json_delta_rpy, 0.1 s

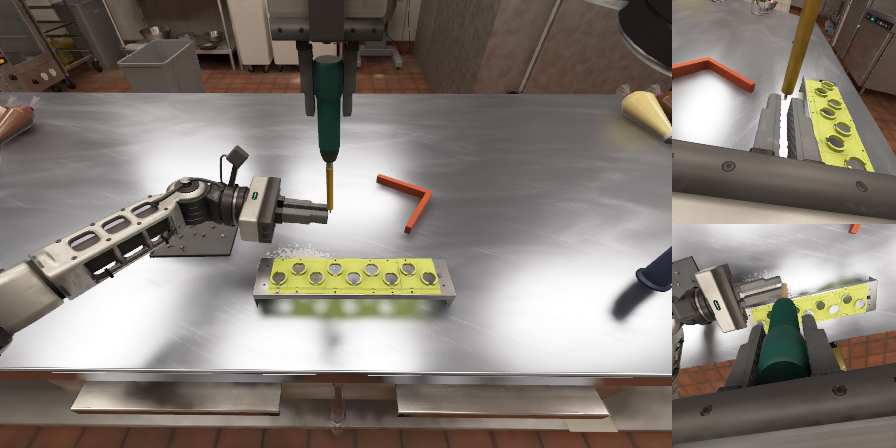R 484 9 282, 1 0 -100, 0 -100 0, 34. L 484 26 98, 0 -99 -13, -100 0 0, 8. Base. Head 0 45. Camera 122 0 435, 71 0 -71, 0 -100 0

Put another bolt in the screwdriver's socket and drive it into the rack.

{"right": {"position": {"x": -1.2, "y": 1.8, "z": 1.9}, "grip": 0.22}, "left": {"position": {"x": -5.3, "y": 10.4, "z": -1.0}, "rotation": {"roll": 1.7, "pitch": 0.0, "yaw": 0.0}}}
